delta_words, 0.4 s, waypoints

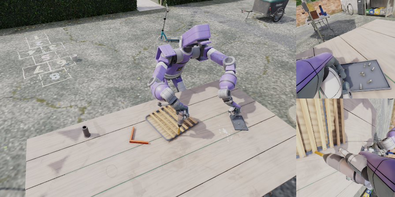R 229 877 807, 34 64 -69, 62 40 68, 0, tips 70 93 79, 21 43 90, 5 40 76, -13 44 50. L 646 1032 1000, 0 95 -32, -96 -8 -25, 4, tips 18 -33 106, 18 -61 107, 6 -44 74, -10 -40 66. Base. Camera 1063, -1 64 76, 100 1 0

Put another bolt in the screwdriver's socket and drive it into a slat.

R right 4 tipaway 0t495502502i500498494m500501494r501502498 L right 0t500500501i500500500m500500500r500500500 B500500500
